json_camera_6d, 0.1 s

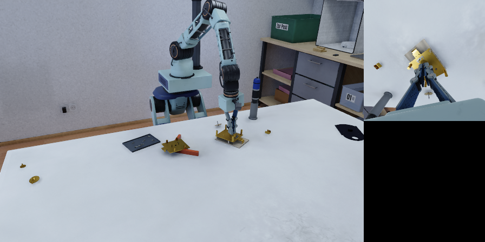R 230 39 1323, 12 84 53, -88 34 -34, 3. Base. Camera 663, -1 -90 -43
{"arm": {"position": [0.230, 0.039, 1.323], "rotation": [0.462, 0.431, -0.776, -0.880, 0.336, -0.337], "gripper": 0.003}, "base": [0.000, 0.000, 0.000]}

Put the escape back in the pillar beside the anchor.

{"arm": {"position": [0.231, 0.040, 1.323], "rotation": [0.461, 0.427, -0.778, -0.881, 0.325, -0.343], "gripper": 0.000}, "base": [0.000, 0.000, 0.000]}
